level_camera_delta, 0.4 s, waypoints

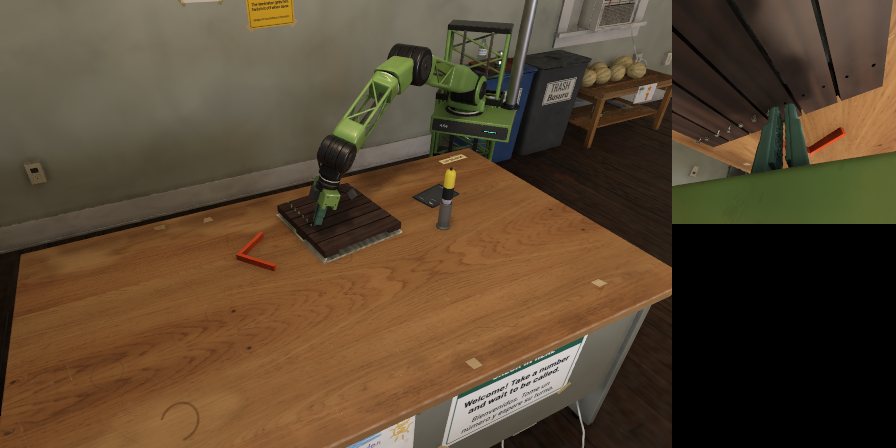R -67 814 1211, -27 96 -4, 31 4 -95, 6. Base. Camera 876, 0 56 83, 100 1 0

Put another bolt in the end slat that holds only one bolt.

R501507501500500500494 B500500500
